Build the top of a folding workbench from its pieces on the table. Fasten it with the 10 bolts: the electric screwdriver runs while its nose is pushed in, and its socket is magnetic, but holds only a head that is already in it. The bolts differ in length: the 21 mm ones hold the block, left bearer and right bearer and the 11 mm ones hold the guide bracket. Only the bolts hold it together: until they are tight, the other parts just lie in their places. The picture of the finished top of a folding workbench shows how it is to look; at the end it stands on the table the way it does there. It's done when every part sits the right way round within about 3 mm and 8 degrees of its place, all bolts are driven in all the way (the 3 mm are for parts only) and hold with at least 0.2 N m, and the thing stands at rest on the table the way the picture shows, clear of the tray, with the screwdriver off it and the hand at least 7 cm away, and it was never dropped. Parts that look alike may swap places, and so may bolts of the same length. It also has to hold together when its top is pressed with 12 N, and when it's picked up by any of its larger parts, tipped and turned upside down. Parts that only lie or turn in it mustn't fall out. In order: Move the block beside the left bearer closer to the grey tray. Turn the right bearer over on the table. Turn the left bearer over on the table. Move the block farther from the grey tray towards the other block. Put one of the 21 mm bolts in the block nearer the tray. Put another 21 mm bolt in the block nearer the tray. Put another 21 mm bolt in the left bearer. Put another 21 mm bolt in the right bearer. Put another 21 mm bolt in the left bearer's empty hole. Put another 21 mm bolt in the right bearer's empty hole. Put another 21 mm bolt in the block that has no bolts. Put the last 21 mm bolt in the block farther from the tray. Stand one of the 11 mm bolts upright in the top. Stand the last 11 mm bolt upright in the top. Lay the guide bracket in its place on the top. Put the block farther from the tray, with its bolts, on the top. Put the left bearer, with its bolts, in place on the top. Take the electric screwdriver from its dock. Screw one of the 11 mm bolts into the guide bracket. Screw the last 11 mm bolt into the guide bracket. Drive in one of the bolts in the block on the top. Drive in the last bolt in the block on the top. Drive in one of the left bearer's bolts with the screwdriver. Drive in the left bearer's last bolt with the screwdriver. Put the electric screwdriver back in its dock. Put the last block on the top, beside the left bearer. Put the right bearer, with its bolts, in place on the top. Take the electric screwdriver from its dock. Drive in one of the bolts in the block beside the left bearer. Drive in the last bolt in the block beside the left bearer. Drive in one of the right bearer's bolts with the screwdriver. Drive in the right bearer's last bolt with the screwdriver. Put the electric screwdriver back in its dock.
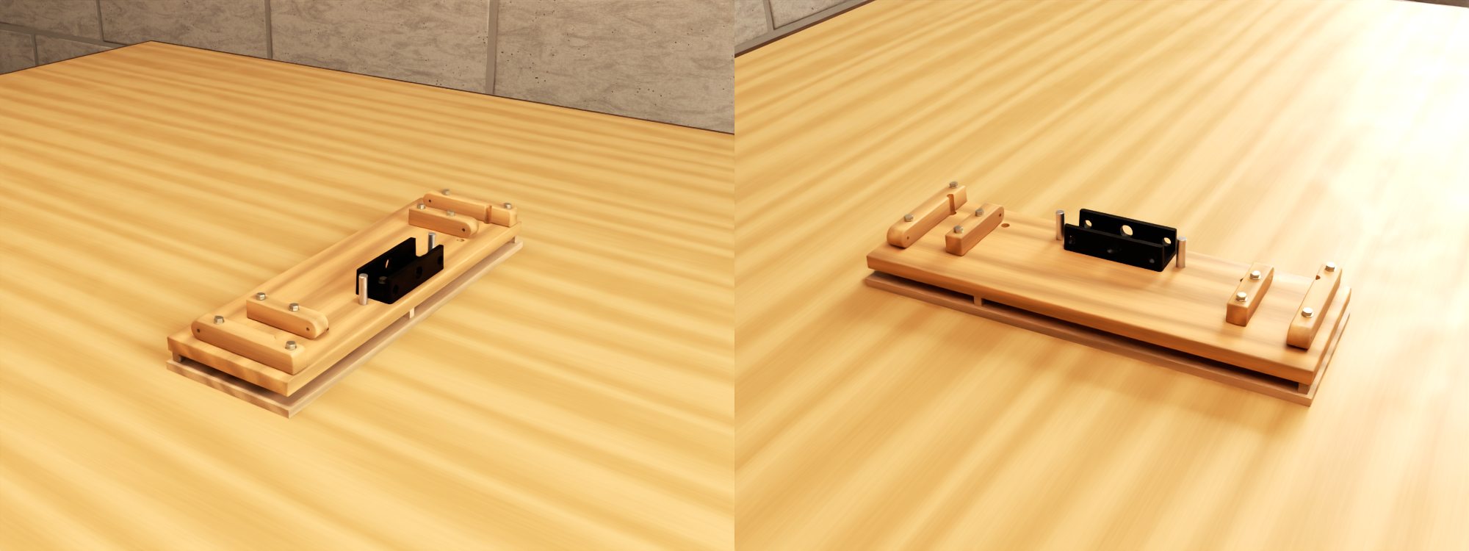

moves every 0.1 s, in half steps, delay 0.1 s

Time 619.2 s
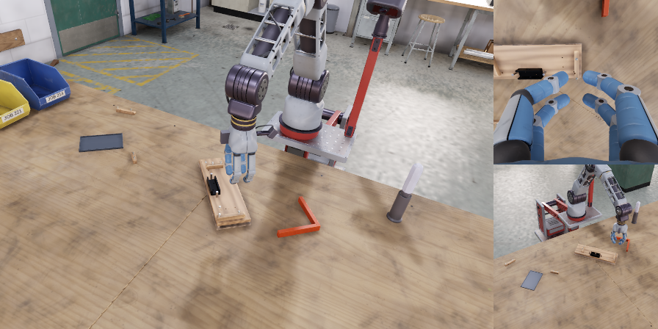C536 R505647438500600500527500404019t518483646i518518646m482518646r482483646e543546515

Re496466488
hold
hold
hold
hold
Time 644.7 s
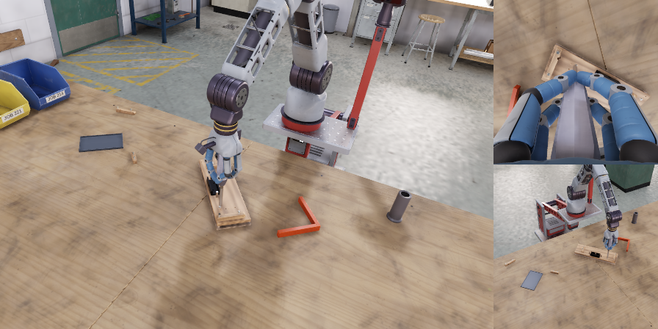C536 R494659448500600501430499571000t520496645i518507645m482505646r482493645e535542513

R496512498e498514497
R499516498
R500512500
hold
R501508502
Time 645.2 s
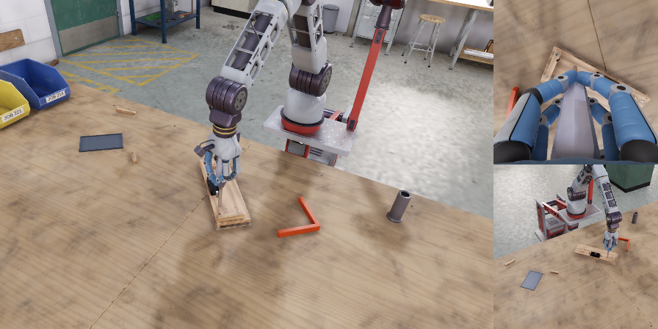C536 R494660448500600500430499571000t520496645i518507644m482505645r482493645e535544513

hold
hold
hold
hold
R500506500
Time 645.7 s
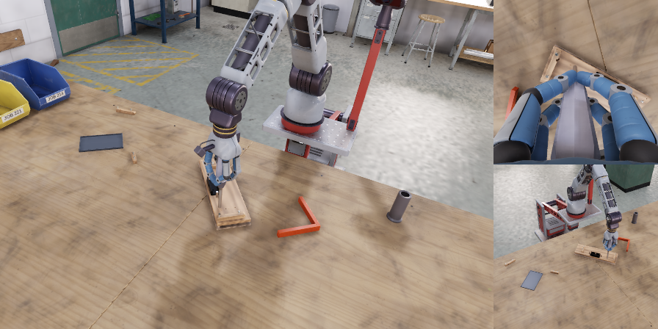C536 R494661448500600500430499571000t520496645i518507644m482504645r482493645e535544513

hold
R500508500
hold
hold
hold
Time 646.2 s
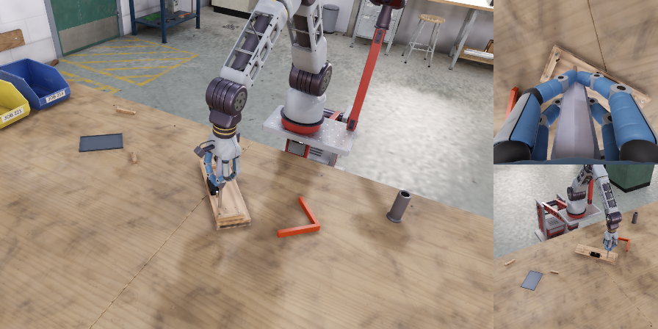C536 R494661448500600501430499571000t520496645i518507644m482504645r482493645e535544513

hold
hold
hold
hold
hold
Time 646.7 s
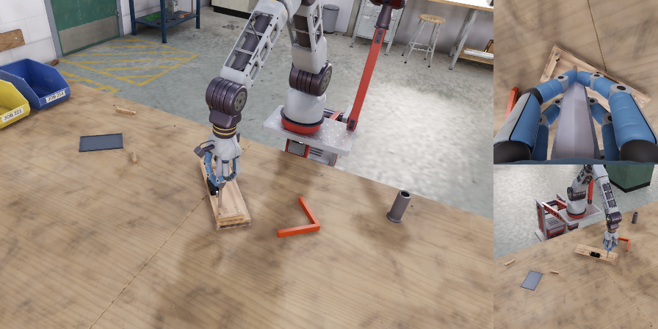C536 R494661448500600501430499571000t520496645i518507644m482504645r482493645e535544513

hold
hold
hold
hold
R501502502
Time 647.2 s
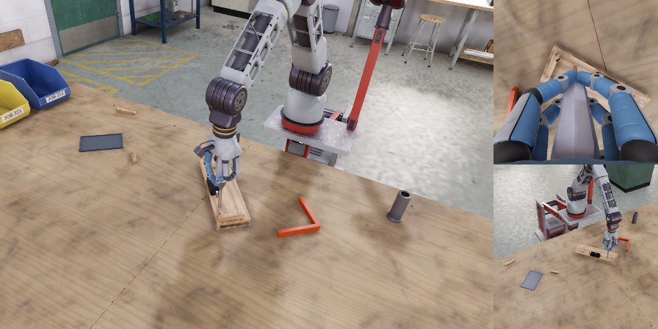C536 R494661448500600501430499571000t520496645i518507644m482504645r482493645e535544513

R500496500
R500486503
R498472507500502500500
R495458517500504500500
R491456530500508500500
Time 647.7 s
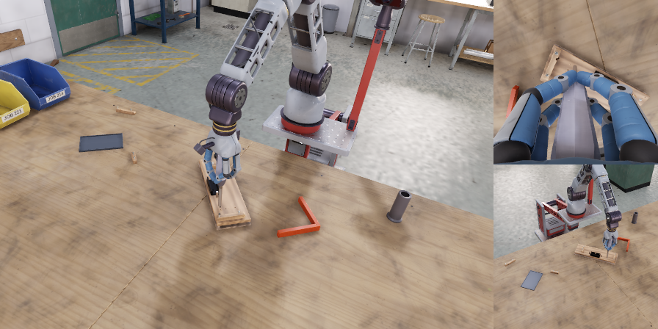C536 R493658448500600501430500572000t520497645i518507644m482504645r482493645e536543514

R486466544500512500500
R482476558500516500500
R482490558500518500500
R483496549501516502500
R488500533503510500500
